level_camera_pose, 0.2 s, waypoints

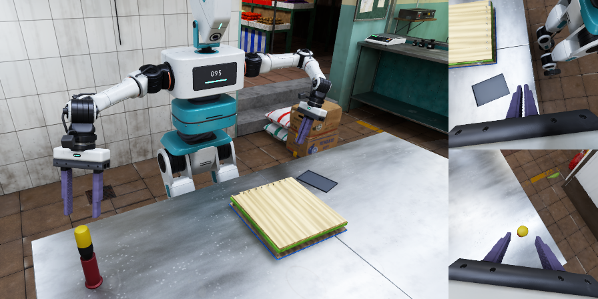R -361 556 684, -5 94 -34, -99 0 12, 66. L 352 666 1334, -29 94 -18, -51 1 86, 6. Base. Camera 1555, 1 47 88, 100 -2 0
R410639421495594466401500512066 L588667583471594482449501586006 B500500500

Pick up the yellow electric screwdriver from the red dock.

R410640421 L588667583471594482449501586008
